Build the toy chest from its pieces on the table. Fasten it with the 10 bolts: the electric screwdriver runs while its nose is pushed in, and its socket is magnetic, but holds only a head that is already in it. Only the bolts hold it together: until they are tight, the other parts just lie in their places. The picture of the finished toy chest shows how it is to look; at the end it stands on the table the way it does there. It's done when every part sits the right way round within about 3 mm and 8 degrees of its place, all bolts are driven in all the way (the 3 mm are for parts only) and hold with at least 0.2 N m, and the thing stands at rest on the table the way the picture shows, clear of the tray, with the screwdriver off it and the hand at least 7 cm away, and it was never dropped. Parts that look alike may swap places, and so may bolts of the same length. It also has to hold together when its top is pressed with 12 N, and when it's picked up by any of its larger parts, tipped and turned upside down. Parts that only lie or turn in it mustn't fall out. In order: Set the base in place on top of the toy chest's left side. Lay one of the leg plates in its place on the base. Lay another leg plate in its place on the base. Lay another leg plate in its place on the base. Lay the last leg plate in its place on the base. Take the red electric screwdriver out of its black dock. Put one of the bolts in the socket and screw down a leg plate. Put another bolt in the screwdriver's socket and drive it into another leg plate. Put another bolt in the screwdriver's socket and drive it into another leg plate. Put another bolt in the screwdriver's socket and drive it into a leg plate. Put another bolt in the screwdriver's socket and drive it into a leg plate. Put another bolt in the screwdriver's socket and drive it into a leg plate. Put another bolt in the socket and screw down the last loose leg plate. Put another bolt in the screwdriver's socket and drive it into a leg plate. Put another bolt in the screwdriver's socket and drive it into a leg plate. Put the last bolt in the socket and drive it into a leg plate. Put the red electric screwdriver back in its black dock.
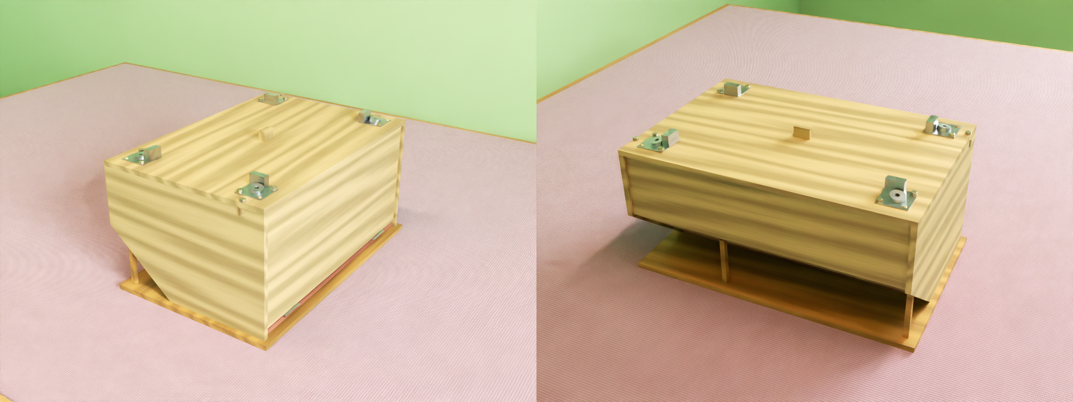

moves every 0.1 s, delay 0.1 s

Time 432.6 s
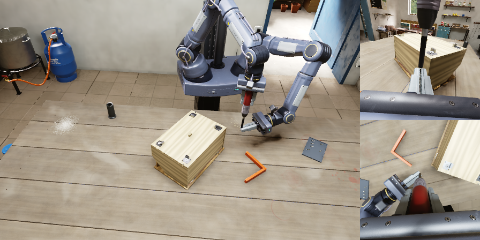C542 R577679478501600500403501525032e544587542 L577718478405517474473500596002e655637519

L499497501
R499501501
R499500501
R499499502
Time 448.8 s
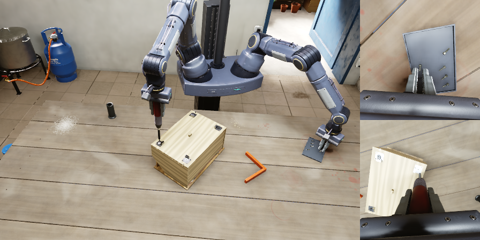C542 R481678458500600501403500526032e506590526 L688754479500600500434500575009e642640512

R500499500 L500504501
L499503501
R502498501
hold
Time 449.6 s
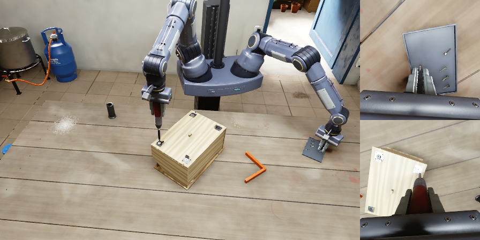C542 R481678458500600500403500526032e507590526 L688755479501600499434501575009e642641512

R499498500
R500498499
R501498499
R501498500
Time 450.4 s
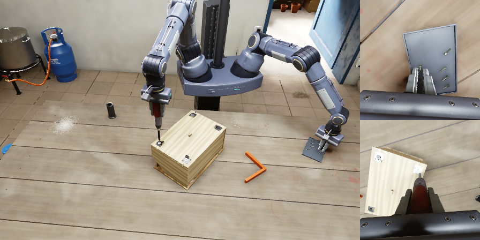C542 R480678458500600501403500526032e506590525 L688755479501600499434501575009e642641512

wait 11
L499500501e497504498
L499497501
L499491501
L500484500500500500500
L500483501
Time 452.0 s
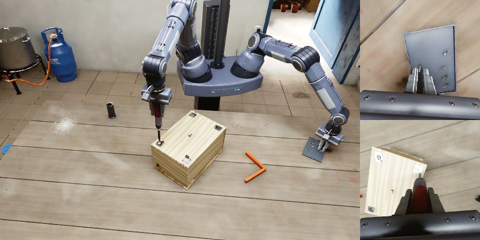C542 R481679458500600501403500526032e506590526 L687753479500600500434500575009e641640512

L500488501
L500493501
hold
hold
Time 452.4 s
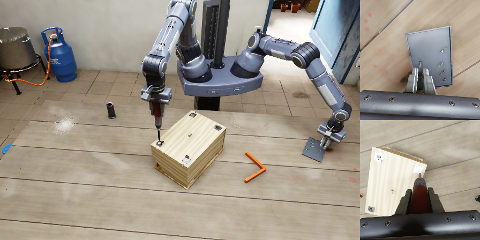C542 R481678458500600501403500526032e506590526 L688748478500600500434500575009e640637512

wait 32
L500500501
L500504501
L500509501
L500513502
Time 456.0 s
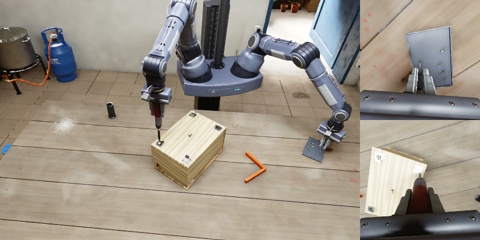C542 R481678458500600501403500526032e506590526 L688749478500600500434500575009e640637512

L501512502
L501509501
L500506500
L500504500
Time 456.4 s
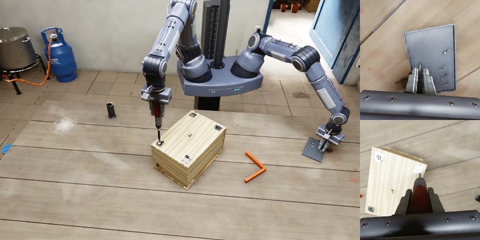C542 R481678458500600501403500526032e506590526 L688754479500600500434500575009e641641512

L500503501
hold
L500503501
hold
hold
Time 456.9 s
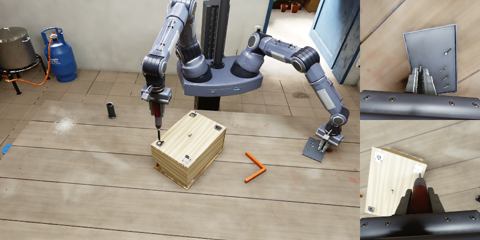C542 R480679458500600501403500526032e506590526 L688755479501600500434501575009e641642512

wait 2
L500502501
L499499501
L499494501
L500487501
L500483501
L500485501
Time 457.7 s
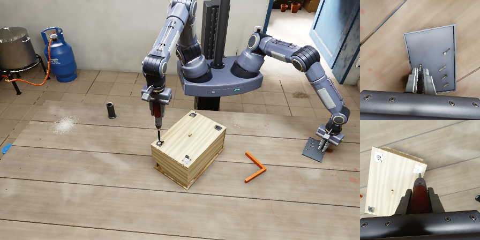C542 R481679458500600501403500526032e506590526 L688752479500600500434500575009e641640512

L500490501
L500495502
hold
L500499501
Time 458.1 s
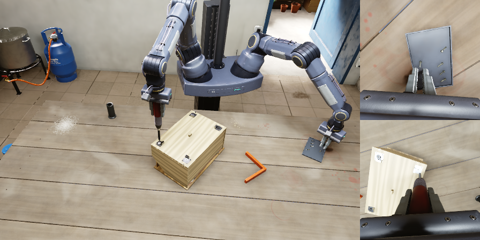C542 R481678458500600501403500526032e506590526 L688748479500600500434500575009e640636513

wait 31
L500500501
L500503501
L500508501
L500511501501499500500
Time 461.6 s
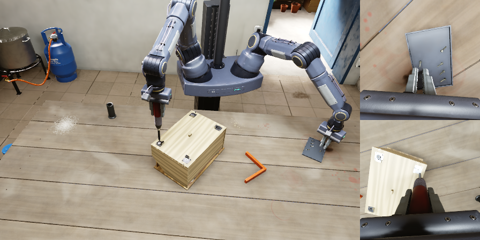C542 R481678458500600501403500526032e506590526 L688749479500600500434500575009e640637513

L500512501
L500510501500499500500
L500508501
L500505500
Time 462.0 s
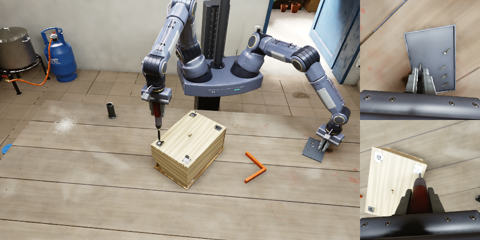C542 R481678458500600501403500526032e506590526 L688754479500600501433500574009e641641512

L500504500
L499503501
hold
L499503501500500501500
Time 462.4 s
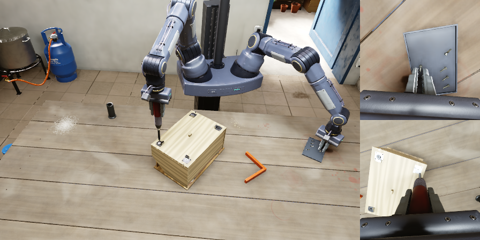C542 R480678458500600501403500526032e506590526 L688755479501600500433500574009e641642511

hold
hold
hold
hold
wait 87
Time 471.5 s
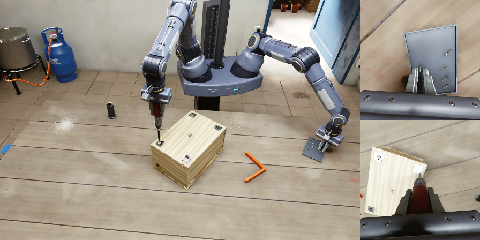C542 R480678458500600501403500526032e506590525 L688755479500600500433500574009e641642512

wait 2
L499502501
L499500501
L499498501500499501500
L499497501500496501500
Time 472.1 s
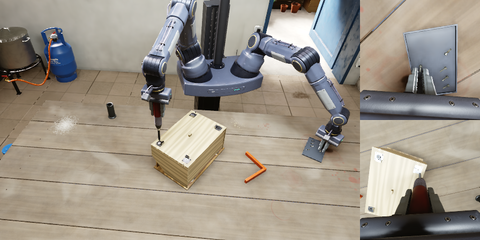C542 R481679458500600501403500526032e506590526 L688754479500600501432500574009e641642512

L499496501500493500500
L499497501500491500500
L499499501500491500500
L500502502500494500500
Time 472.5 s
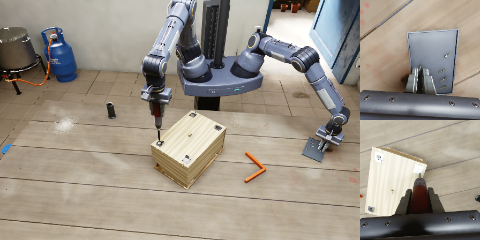C542 R481678458500600501403500526032e506590526 L687754479499600501425499566009e641641511

L500503502
L500504501
L500504501
hold
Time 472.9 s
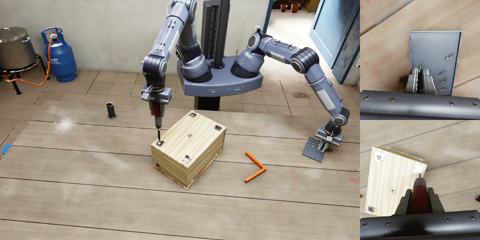C542 R481678458500600501403500526032e506590526 L687755479500600501423499563009e640642511

hold
L500500501
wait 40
R500499501 L500500501500499500491
R500501501
R500502501
R501502501
